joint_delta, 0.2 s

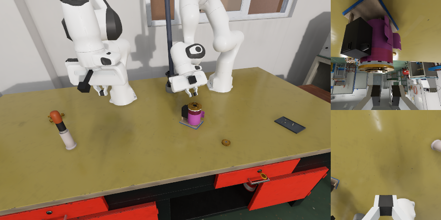R joints -129 24 130 141 -22 57 -148, 501 -367 291, 0 0 -100, -28 -96 0, 0. L joints -32 -38 95 157 -20 12 100, 353 37 150, 66 17 -73, -23 97 1, 14. Camera 1066 -222 563, -82 12 -56, 18 98 -4

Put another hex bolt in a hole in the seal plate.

R500501500500500500500501 L523585402502497545432500
